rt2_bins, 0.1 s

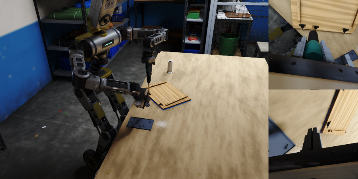R 483 -99 73, 1 58 -81, -19 80 57, 2. L 366 99 182, 1 1 -100, 83 -56 0, 36. Base. Camera 1139 -1091 888, -52 69 -51, 81 59 -4

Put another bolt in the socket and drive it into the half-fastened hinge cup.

0 126 133 130 138 115 143 255 128 128 128 128 128 128 195 128 128 128
